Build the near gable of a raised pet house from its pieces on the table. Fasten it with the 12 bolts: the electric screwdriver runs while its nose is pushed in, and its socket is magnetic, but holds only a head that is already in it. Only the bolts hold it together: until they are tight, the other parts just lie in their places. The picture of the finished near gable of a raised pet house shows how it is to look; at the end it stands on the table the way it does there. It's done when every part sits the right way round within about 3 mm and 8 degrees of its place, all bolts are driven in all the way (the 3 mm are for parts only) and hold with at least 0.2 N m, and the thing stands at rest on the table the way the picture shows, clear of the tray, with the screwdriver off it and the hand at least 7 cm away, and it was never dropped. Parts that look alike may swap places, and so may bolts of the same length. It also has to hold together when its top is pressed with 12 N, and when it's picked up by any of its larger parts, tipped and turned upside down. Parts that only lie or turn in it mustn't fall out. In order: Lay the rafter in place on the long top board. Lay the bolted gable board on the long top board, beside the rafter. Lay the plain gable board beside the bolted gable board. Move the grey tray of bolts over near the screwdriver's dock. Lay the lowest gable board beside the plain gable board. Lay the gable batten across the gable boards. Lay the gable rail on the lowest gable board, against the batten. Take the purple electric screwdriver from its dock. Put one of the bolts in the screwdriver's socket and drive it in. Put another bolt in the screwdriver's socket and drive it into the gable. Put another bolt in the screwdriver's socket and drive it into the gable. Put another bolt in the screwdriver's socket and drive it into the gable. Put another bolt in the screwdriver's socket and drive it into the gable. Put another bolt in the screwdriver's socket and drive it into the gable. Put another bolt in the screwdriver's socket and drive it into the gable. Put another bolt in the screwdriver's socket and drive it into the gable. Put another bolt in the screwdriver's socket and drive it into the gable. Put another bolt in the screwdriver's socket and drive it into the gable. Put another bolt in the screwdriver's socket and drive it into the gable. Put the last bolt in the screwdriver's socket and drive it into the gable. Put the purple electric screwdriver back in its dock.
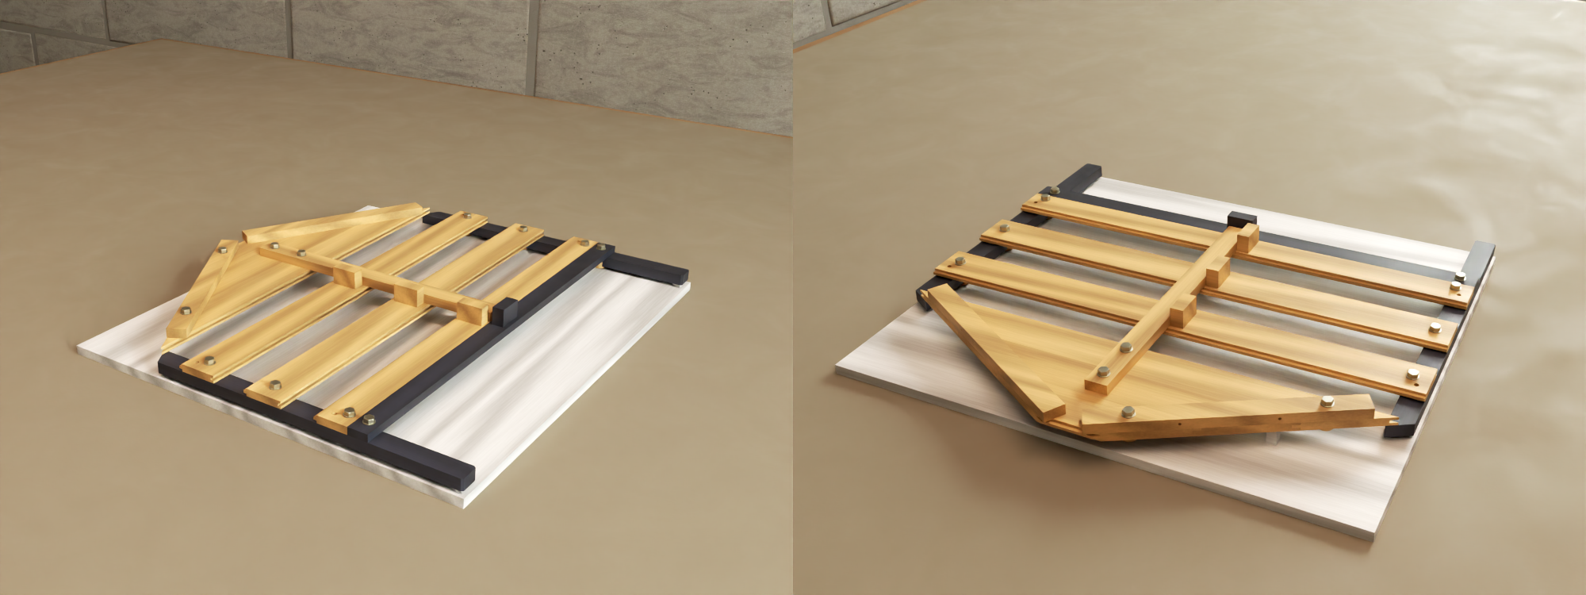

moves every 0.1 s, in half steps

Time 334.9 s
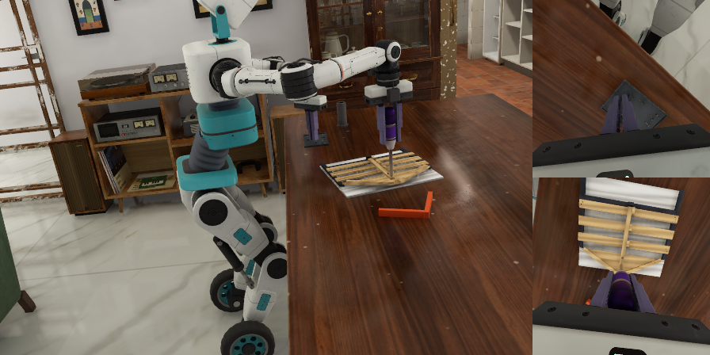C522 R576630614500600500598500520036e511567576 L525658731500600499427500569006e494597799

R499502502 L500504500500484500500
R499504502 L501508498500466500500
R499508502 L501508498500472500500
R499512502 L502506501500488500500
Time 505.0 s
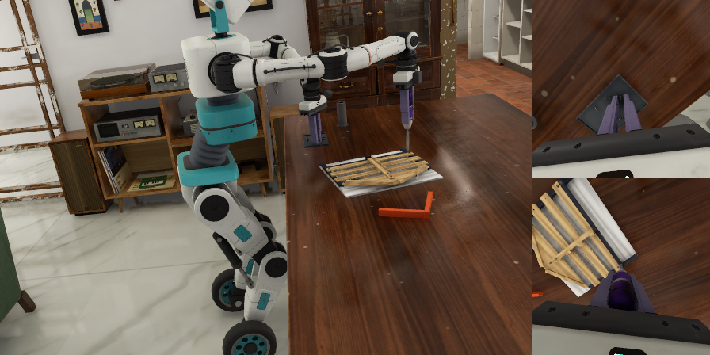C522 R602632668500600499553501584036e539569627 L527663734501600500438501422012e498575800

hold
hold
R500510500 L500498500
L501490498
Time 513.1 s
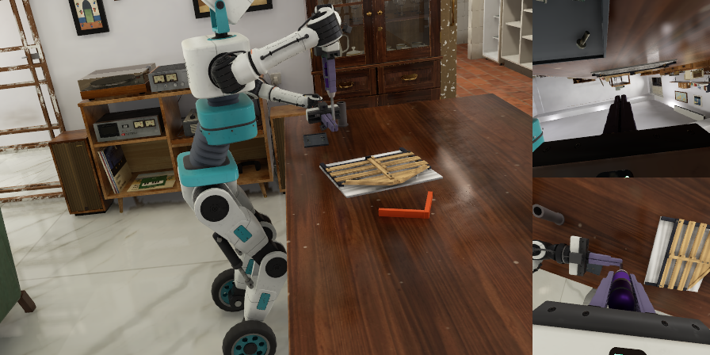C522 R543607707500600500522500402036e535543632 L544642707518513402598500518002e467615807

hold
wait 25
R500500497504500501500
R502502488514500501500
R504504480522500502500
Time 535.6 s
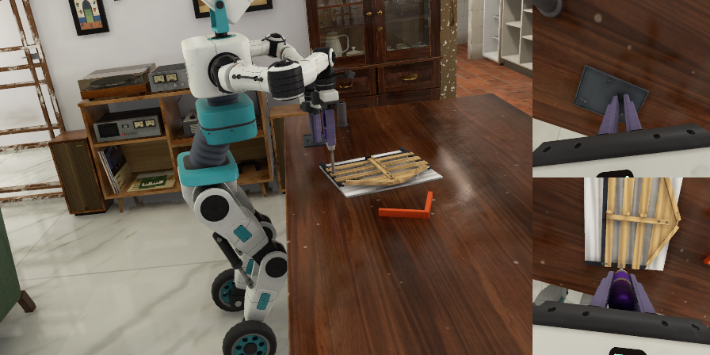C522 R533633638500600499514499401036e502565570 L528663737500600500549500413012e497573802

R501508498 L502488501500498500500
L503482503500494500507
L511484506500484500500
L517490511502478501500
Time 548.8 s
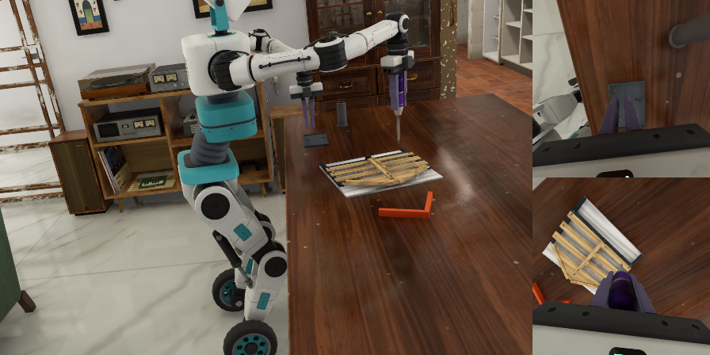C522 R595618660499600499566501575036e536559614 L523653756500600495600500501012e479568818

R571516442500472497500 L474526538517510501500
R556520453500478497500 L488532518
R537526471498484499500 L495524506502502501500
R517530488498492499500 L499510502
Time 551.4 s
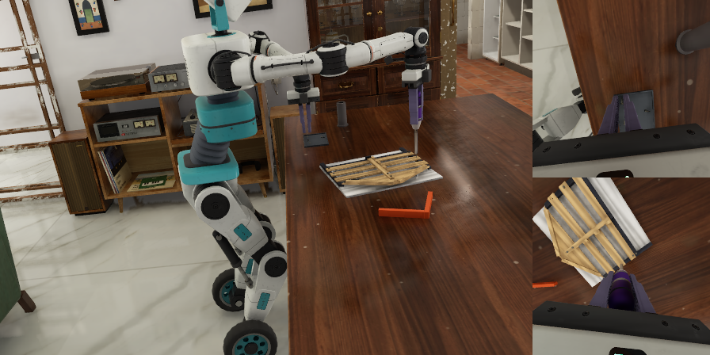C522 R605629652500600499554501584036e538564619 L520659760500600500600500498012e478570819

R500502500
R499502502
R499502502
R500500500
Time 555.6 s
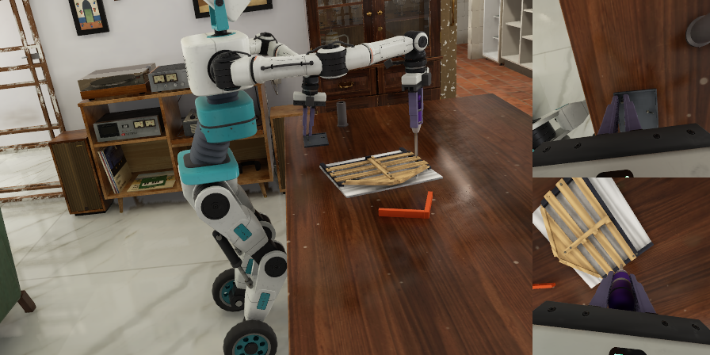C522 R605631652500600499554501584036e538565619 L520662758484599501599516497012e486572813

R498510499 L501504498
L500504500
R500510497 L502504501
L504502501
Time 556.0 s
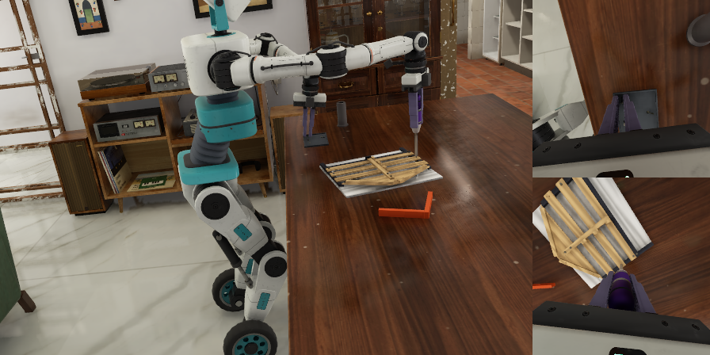C522 R605631652500600499554500584036e537565619 L520662757484599501599516497011e486572813

L506500499
L506502499500500497500
L506502499499500492500
R498512499 L506504499499500486500
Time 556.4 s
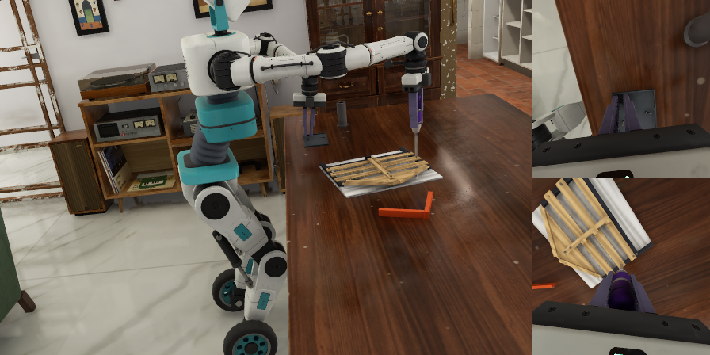C522 R605631652500600499554500584036e537565619 L521663757489599501599511497012e485572813

L504504501500500484500
L503504500500500484500
L502504501500500487500
L500502500
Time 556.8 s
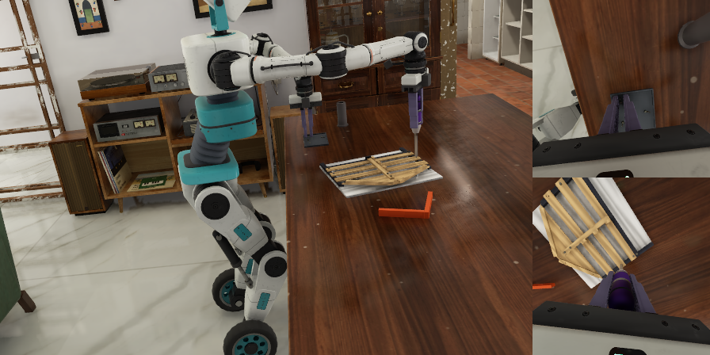C522 R605632652500600499554500584036e537565619 L521663757500600501600500497012e482572816

R501510498 L500502500498500499500
L500502500500500500495
hold
hold
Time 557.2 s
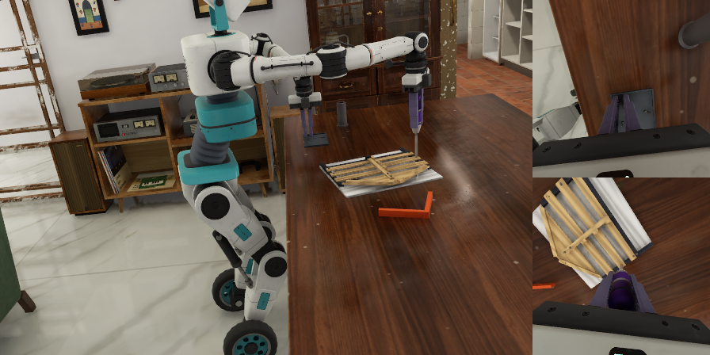C522 R605632652500600499554501584036e538566619 L521663757500600501600500497012e481573816

R500510497
hold
hold
hold
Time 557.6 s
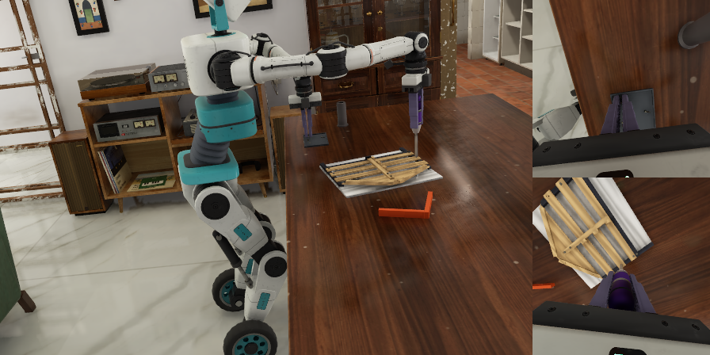C522 R605632652500600500554500584036e537566619 L521663757500600501600500497006e481573816

L500502500500500500497
hold
hold
R500510500 L500502500500500500506
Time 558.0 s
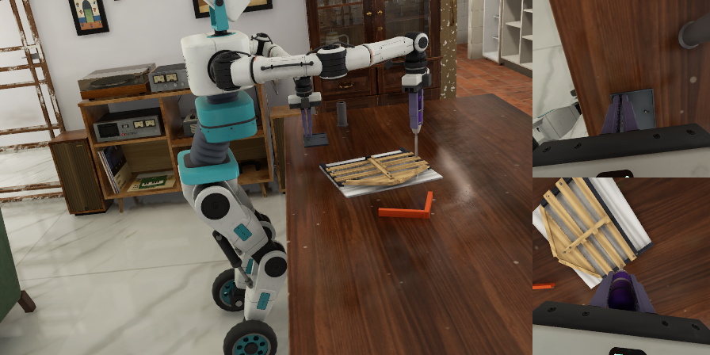C522 R605632652500600500554500584036e537566619 L521663757500600501600500497006e481572816

hold
hold
R498510499 L501500498
L501498498
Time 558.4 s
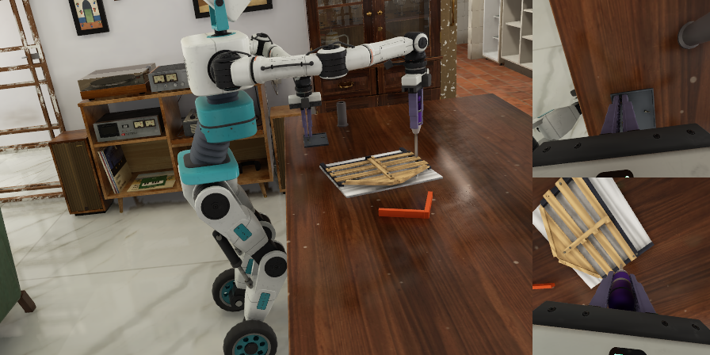C522 R605632652500600499554501584036e537566619 L521663757500600501600500497006e481572816

R500510497 L503498497
L502498494
R501510498500500500500 L502500491
L503500490
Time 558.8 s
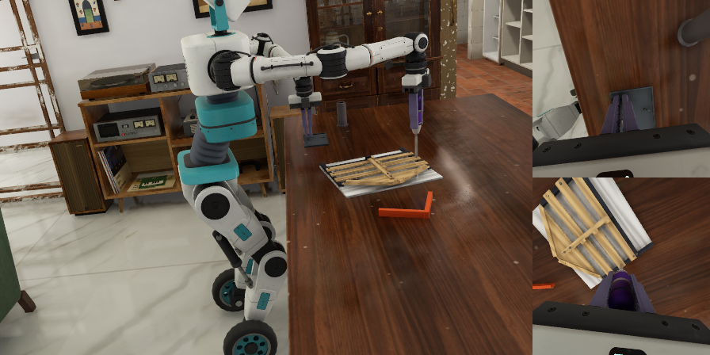C522 R605632652500600500554500584036e537566619 L522663756500600501600500497006e482573816

R500512500 L503500490
L502500491
L502502494
L503502497499500502515
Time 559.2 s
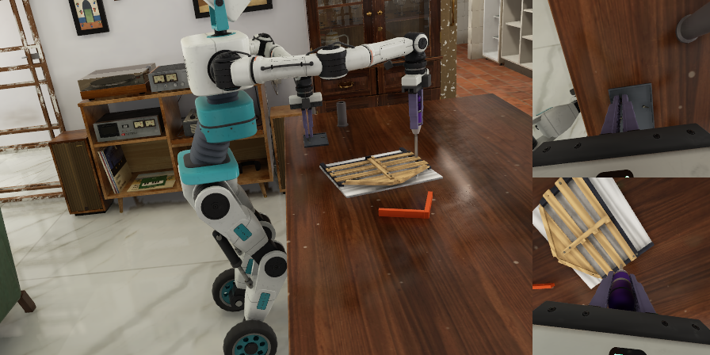C522 R605632652500600499554501584036e537566619 L522663754500600501600500497006e483573815

L501502498499500502506
hold
hold
hold
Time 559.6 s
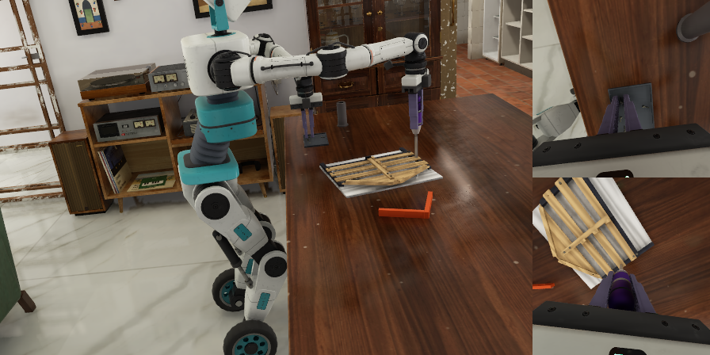C522 R605632652500600499554501584036e537566619 L522663754499600500600501497012e483573815

hold
hold
hold
R501510498
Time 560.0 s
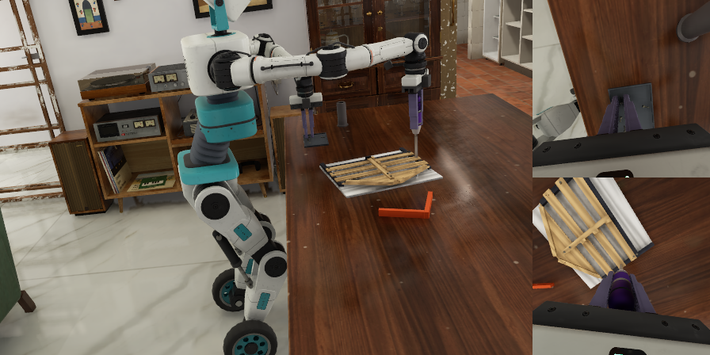C522 R605632652500600499554500584036e537566619 L522663754499600500600501497012e483573815

hold
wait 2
L500500500500500500497
L500494500500500500507
L502484501
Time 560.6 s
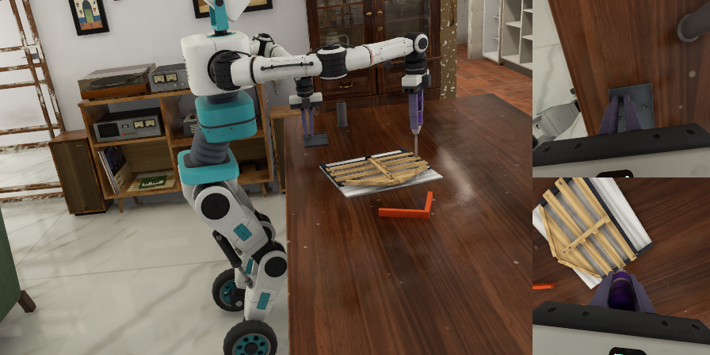C522 R605633652500600499554500584036e537566619 L522662754500600500600500497012e483573815

L501482508
L500484516
L501488514
hold
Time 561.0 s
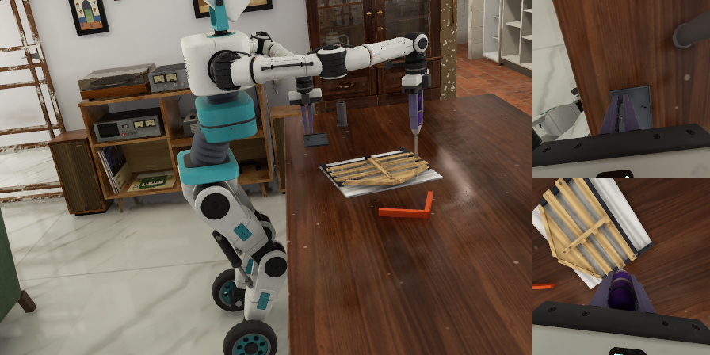C522 R605633652500600499554500584036e537566619 L522659757500600500600500497009e481571817

hold
hold
hold
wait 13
L501502498
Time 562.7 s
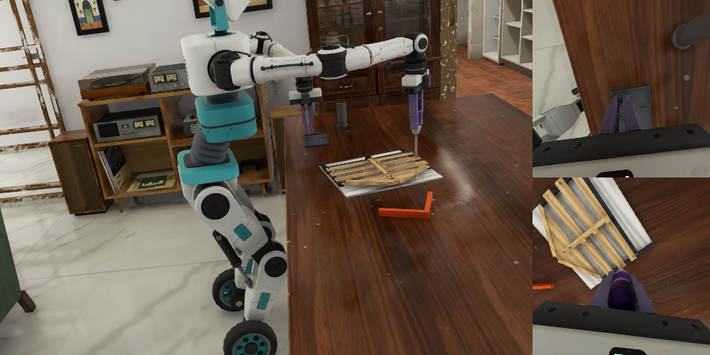C522 R605633652500600499554500584036e537566619 L522659757500600500600500497009e481571816

R501508498 L501510498500506500500
R498506499498500496500 L501514498500510500500
R487504500496500486500 L501514498
R477504502495500475500 L501512498
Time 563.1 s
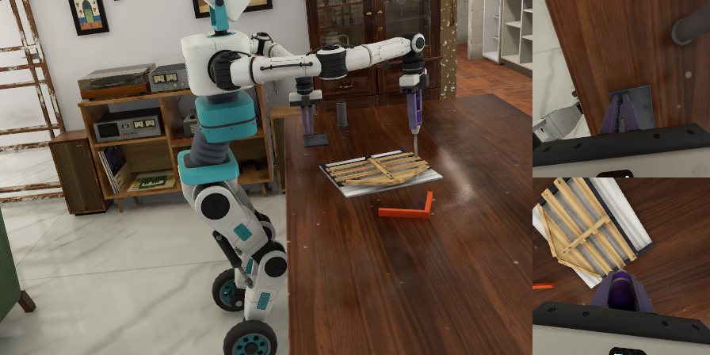C522 R604632653505600498554499584036e536566614 L522661756500600500600500492009e482572816

R472506503494500469500 L500508500
R472508503494500469500 L502508501
R472510503493500471500 L502508501
R476510504494500472500 L500508500
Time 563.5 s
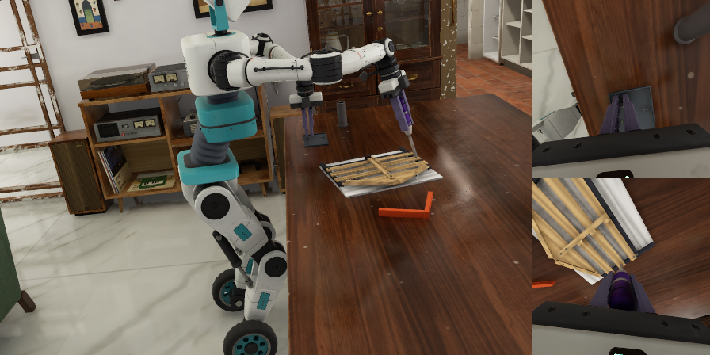C522 R597633654529596493552490585036e530566599 L522663757500600500600500492009e482573816

R486502501497500485500
R497490500 L500502500500500500496
R500470503500502500500
R495448506500506500500
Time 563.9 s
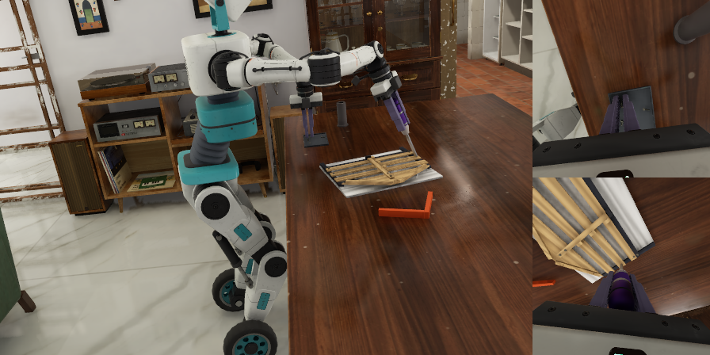C522 R596631654534594492552488585036e529565597 L522663757499600500600501492009e482573816

R482444516502522501500
R467456528501538506500 L498502499500500500497
R458468538502552507500
R451478545504560508500
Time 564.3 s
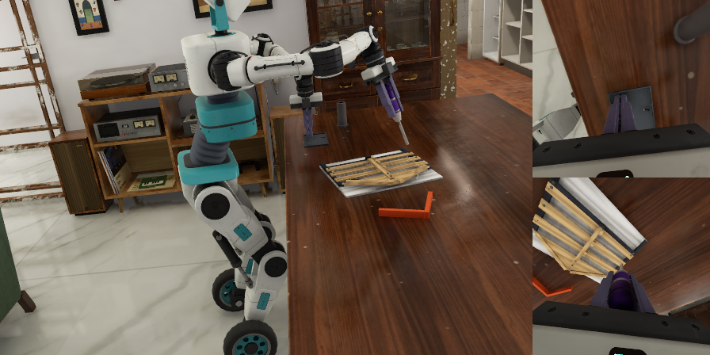C522 R589621660529595485573489568036e532561604 L522663756500600500600500492002e482573816

R449484546505560507500
R451482548506560508500
R451482548508562506500e513486547
R449482546509562505500e508472540 L498500499
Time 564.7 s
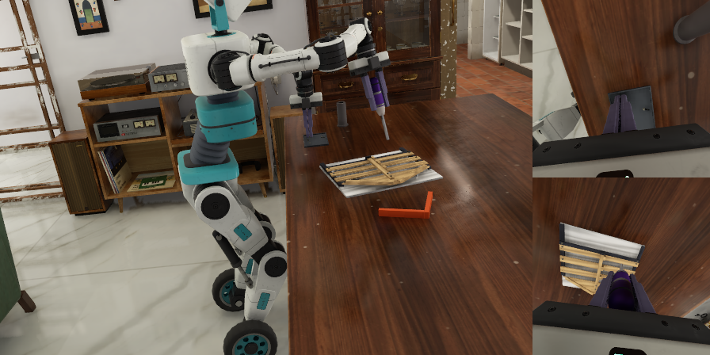C522 R578618670515597479596491527036e536558616 L522663756500600500600500492002e482573816

R449482546509562505500e502462535 L498486499
R450480549510562503500e500464531 L500468497e497480503
R450480549509562502500 L506462489496496499500
R450480549510562500500 L515464476489492501500
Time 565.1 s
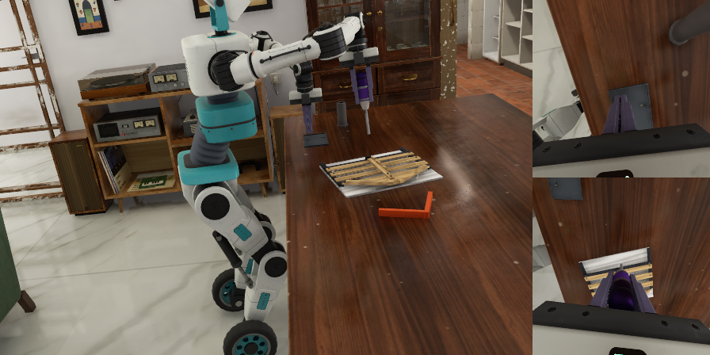C522 R567614680503598482598493480036e537552623 L523658755500600499600500494002e482570816

R451480551510562500500 L532472448479484501500
R453480552510562500500 L547476423469476500500
R456480551510562498500 L552480411463474498500
R456480551511562496500 L553480409460474496500
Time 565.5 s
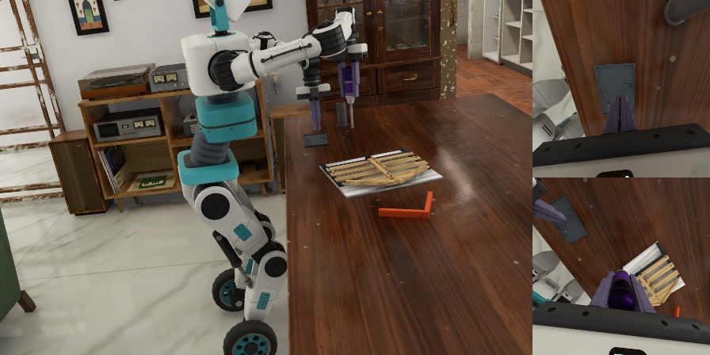C522 R557610691497599489578496437036e537550627 L532652741501598478600501509002e485572814

R454480553509562495500 L549480414458474492500e500522497
R454480553508562496500 L546480419452480489500
R456480551507562495500 L537480427446488487500
R461484545507558495500e495476519 L527482435440492485500
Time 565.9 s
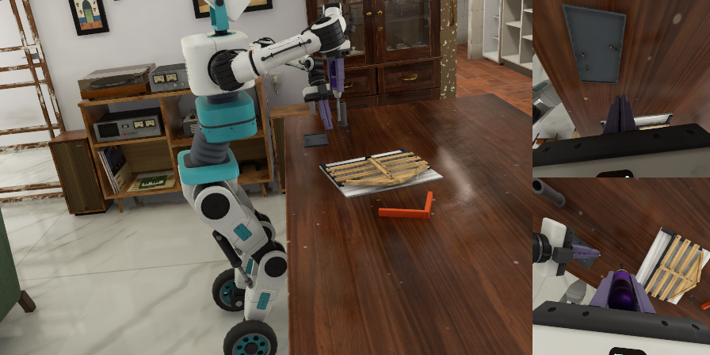C522 R547606702498600497540498408036e537547631 L541648723512584447597501523002e483579814

R475500531504540495500 L518484443433498484500
R487512516503520497500 L509486451427506482500
R495512506 L506488458427508482500
L501488464429506483500
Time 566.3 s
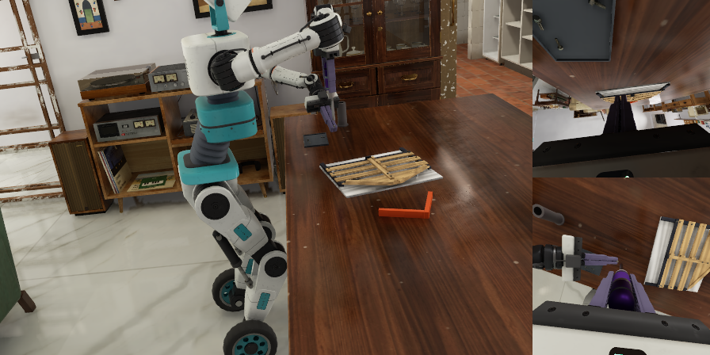C522 R543608707500600500522500402036e536545633 L544644711517545412598501520002e472599814

L499488473442504486500
L498490483459502490500
L498494490478502495500
hold
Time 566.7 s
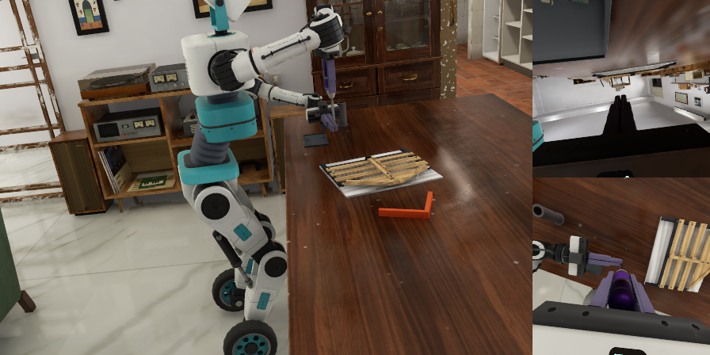C522 R543608707500600500522500402036e536545633 L544642707517513402598500517002e467615805

hold
hold
hold
hold
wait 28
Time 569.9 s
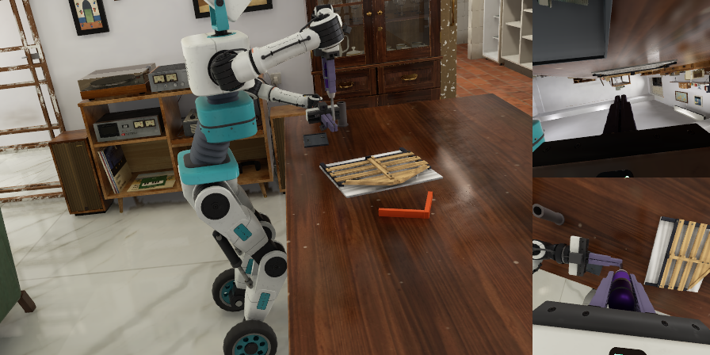C522 R543608707500600500522500402036e536545633 L544642707517513402598500517002e467615805

R500498497503500500500
R502500488512502502500
R504502480520502504500
R504506473528500507500
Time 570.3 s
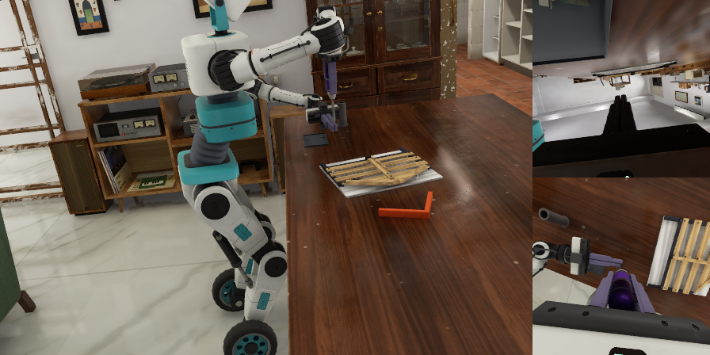C522 R544608704498599511521511403036e536548625 L544642707517513402598500517002e467615805

R504510470531498507500
R504512470529500506500
R503510474526500506500 L500498500
R500508484517500504500
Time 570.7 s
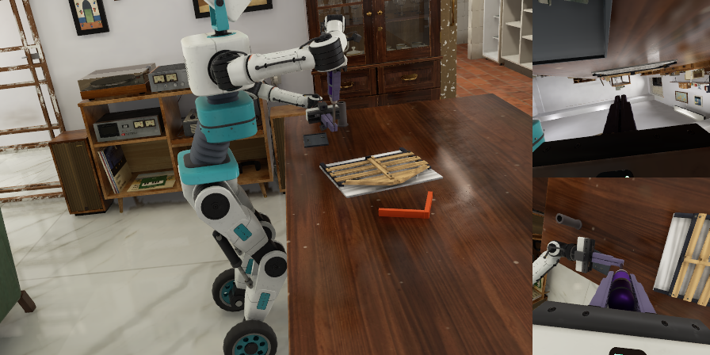C522 R544611698494595532520532408036e533557606 L544642707517513402598500517002e467615805

R501506493509500502500
R501506498
R501506498
R500504500
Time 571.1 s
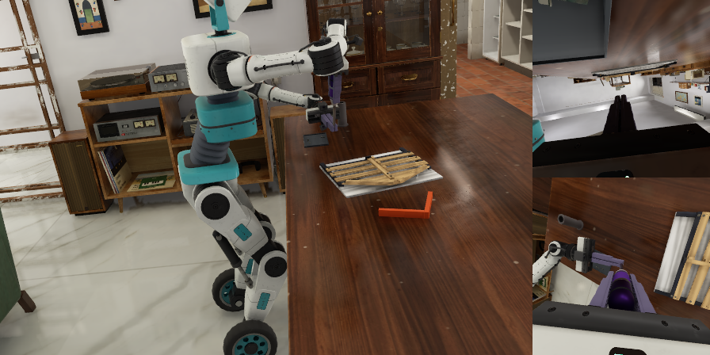C522 R545613698494594534520534408036e532559602 L544642707517513402598500517002e467615805

R497502500
R497502503
R498500506497500500500
R497496513488500498500
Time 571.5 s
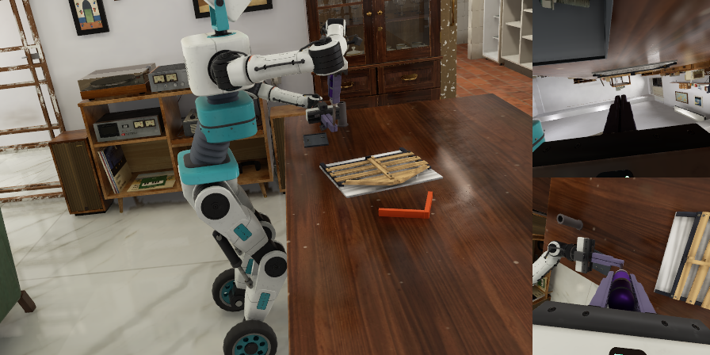C522 R544613698494595532520532408036e532559603 L544642707517514402599500517001e467615805

R497494523480498496500
R494494529474490494500
R494496529474478491500
R494498523475458490500
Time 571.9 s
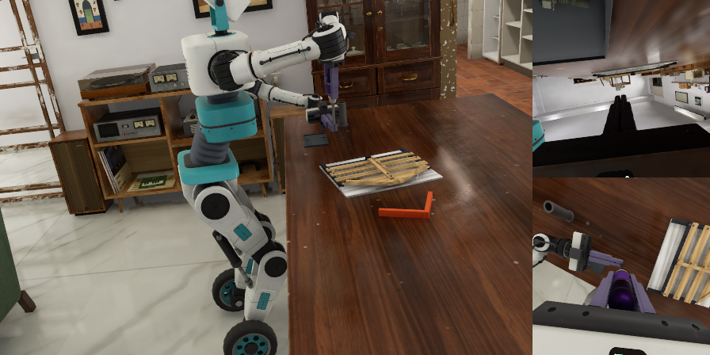C522 R543612704498599511534511406036e536552620 L544642707517513402599500517002e467615805

R495498519478442490500
R497498513485428493500
R501498506491420498500
R500498500497418500500
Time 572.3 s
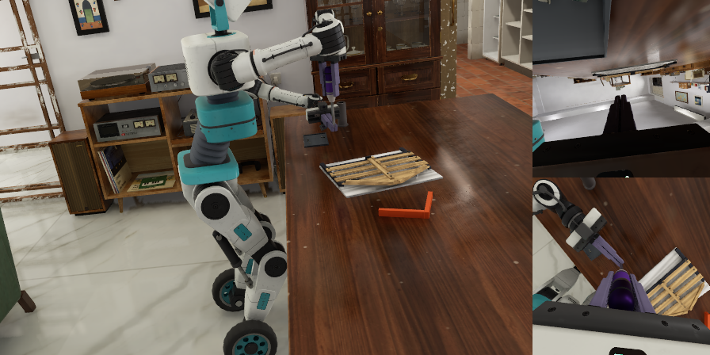C522 R543611707500600499578500438036e538550632 L544642707517513402599500517002e467615805

R501498498500420500500e500502500
R501498498500422500500
R503498500500428500500
R503498500500436500500
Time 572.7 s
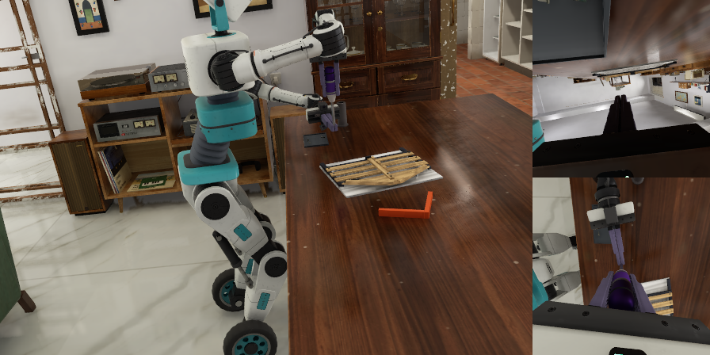C522 R544611707500600500600500490036e538551632 L544642707517513402598500517001e467615805

R500498500500448500500
R500498500500468500500
R500498500500486500500
hold
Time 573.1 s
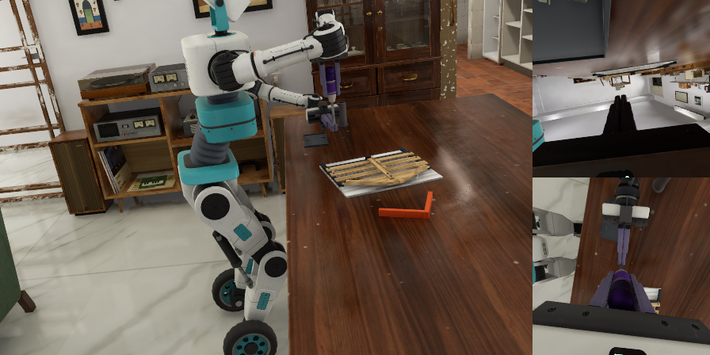C522 R544611707500600500599500511036e538552632 L544642707517513402598500517002e467615805

hold
hold
hold
hold
R500496500
hold
hold
hold
R500496500
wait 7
L500502500500500500515
L500502500500500500510
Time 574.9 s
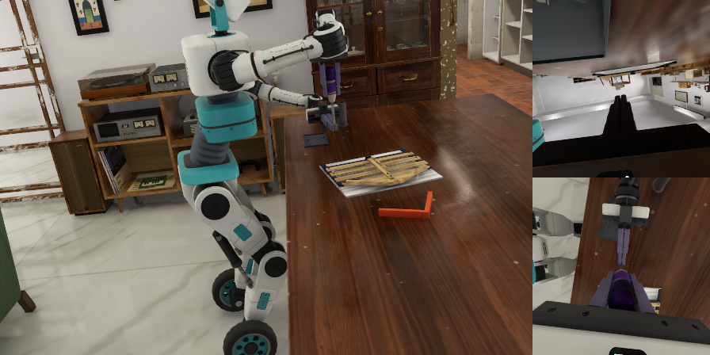C522 R544611707500600499599500511036e538552632 L544642707517513402598500517002e467615805

hold
hold
hold
hold
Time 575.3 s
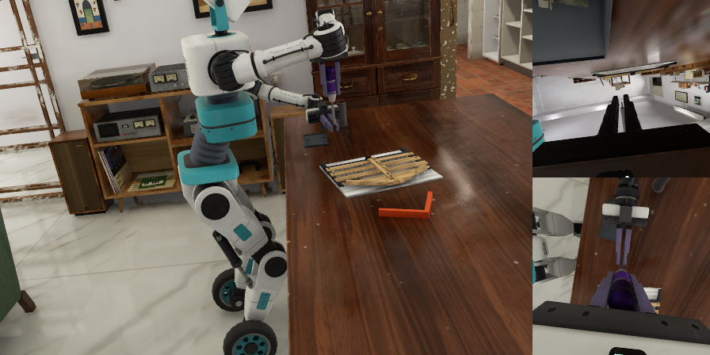C522 R544611707500600500599500511036e538552632 L544642707517513402598500517012e467616805

hold
R498490499 L498498509503500500500
R498478496 L496498520506500499500
R496476479500508500500 L496504527522498505500
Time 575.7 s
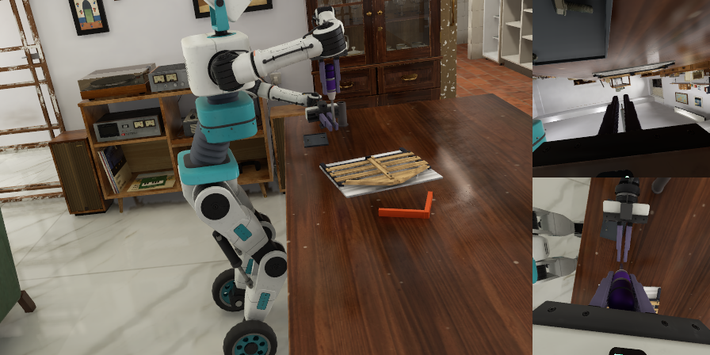C522 R544608706500600500599500510036e538551632 L543642710517517403598500518012e466614807

R494490454500520500500 L497510529546494509500
R491502428500530500500 L502514530564492513500
R488510413499536502500 L500516531570492516500
R489512406499538502500 L498516537573498515500
